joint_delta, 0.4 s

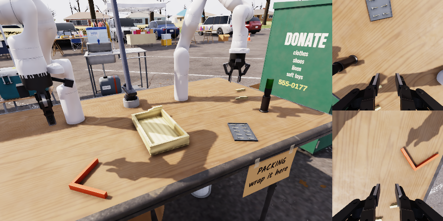R joints -2 16 3 109 -1 55 108, 429 -360 202, 0 0 -100, 98 22 0, 33. L joints -66 18 -43 116 16 52 54, 347 503 186, 0 0 -100, -65 -76 0, 34. Camera 1073 -218 460, -83 35 -43, 41 91 -4

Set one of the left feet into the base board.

L503515597521493446328501
